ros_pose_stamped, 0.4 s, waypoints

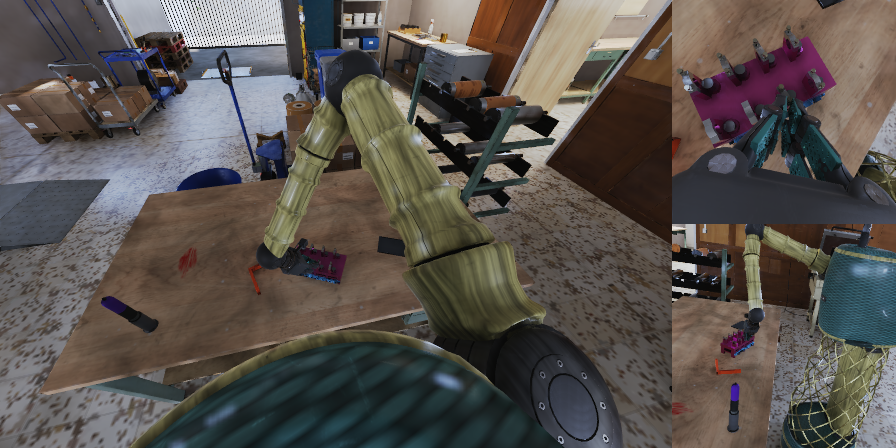R 582 -163 879, 13 -53 -84, -99 -12 -8, 6. Base. Head -27 47. Camera 121 -37 1619, 61 -31 -73, -45 -89 0
pose: {position: {x: 0.5819, y: -0.1634, z: 0.8793}, orientation: {x: 0.711, y: -0.643, z: 0.235, w: 0.159}}
gripper: {position: 0.0061}
base: {forward: 0.0000, left: 0.0000, turn_left: 0.000}
head: {pan: -0.471, tilt: 0.819}

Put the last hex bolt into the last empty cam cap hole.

pose: {position: {x: 0.5803, y: -0.1622, z: 0.8789}, orientation: {x: 0.712, y: -0.643, z: 0.235, w: 0.159}}
gripper: {position: 0.0060}
